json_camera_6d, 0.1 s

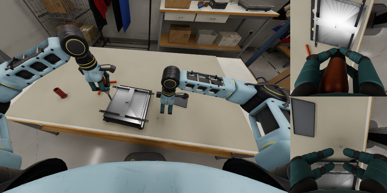R 117 58 545, 9 59 80, -17 80 -57, 18, tips 19 -17 109, 19 17 109, -19 17 109, -19 -17 109. L -200 -46 471, 3 51 86, 0 86 -51, 4, tips 21 10 128, 19 -10 129, -19 -2 129, -19 8 130. Base. Head 0 55. Camera 626, 0 -57 -82
{"right": {"position": [0.117, 0.058, 0.545], "rotation": [0.982, 0.087, -0.170, -0.170, 0.804, -0.570], "gripper": 0.018, "thumb": [0.019, -0.017, 0.109], "index": [0.019, 0.017, 0.109], "middle": [-0.019, 0.017, 0.109], "ring": [-0.019, -0.017, 0.109]}, "left": {"position": [-0.200, -0.046, 0.471], "rotation": [0.999, -0.017, -0.028, 0.000, 0.858, -0.514], "gripper": 0.004, "thumb": [0.021, 0.010, 0.128], "index": [0.019, -0.010, 0.129], "middle": [-0.019, -0.002, 0.129], "ring": [-0.019, 0.008, 0.130]}, "base": [0.000, 0.000, 0.000], "head": [-0.001, 0.961]}

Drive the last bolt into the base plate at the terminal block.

{"right": {"position": [0.107, 0.059, 0.550], "rotation": [0.965, -0.232, 0.120, 0.259, 0.791, -0.554], "gripper": 0.018, "thumb": [0.019, -0.017, 0.109], "index": [0.019, 0.017, 0.109], "middle": [-0.019, 0.017, 0.109], "ring": [-0.019, -0.017, 0.109]}, "left": {"position": [-0.200, -0.047, 0.470], "rotation": [0.999, -0.016, -0.028, 0.000, 0.858, -0.513], "gripper": 0.000, "thumb": [0.019, -0.005, 0.120], "index": [0.019, 0.016, 0.113], "middle": [-0.019, 0.024, 0.109], "ring": [-0.019, -0.024, 0.109]}, "base": [0.000, 0.000, 0.000], "head": [-0.001, 0.961]}
